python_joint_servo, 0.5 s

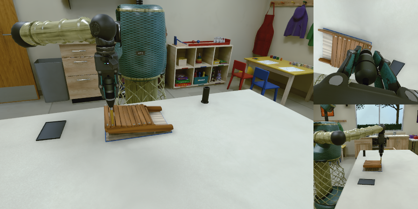R joints 93 39 95 99 93 96 -130, 765 -121 228, 0 0 -100, 18 -98 0, 35. Torso joints 590. Base. Camera 1463 4 517, -89 8 -45, 8 100 2
arm.servo_j([1.627, 0.675, 1.656, 1.727, 1.630, 1.683, -2.266])
arm.gripper.move(0.035)
torso.move(0.590)
base.move(0.000, 0.000, 0.000)

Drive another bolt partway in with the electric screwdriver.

arm.servo_j([1.624, 0.700, 1.672, 1.722, 1.629, 1.699, -2.294])
arm.gripper.move(0.025)
